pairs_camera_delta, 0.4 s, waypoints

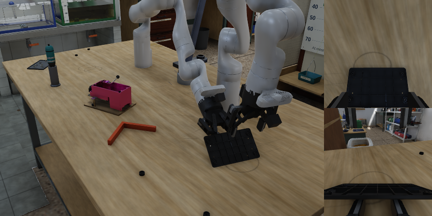R 204 92 1005, 29 77 -57, -95 14 -28, 39. L 238 59 870, -6 78 62, -95 15 -28, 82. Camera 586, 0 -89 -46

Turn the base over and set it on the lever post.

R: position x=-2 y=+5 z=+9 rotation rx=+1.6 ry=-0.1 rz=+0.2 | L: position x=+0 y=+0 z=+0
